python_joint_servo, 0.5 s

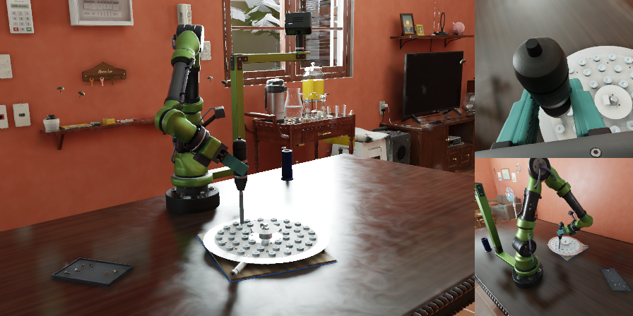R joints 13 12 -29 124 21 99 8, 296 -42 941, 22 76 -61, 96 -28 0, 37. Camera 1256 -786 1228, -77 60 -21, 62 79 -3
arm.servo_j([0.224, 0.217, -0.513, 2.168, 0.366, 1.727, 0.132])
arm.gripper.move(0.037)

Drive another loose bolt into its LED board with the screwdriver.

arm.servo_j([0.226, 0.228, -0.512, 2.172, 0.372, 1.719, 0.120])
arm.gripper.move(0.000)
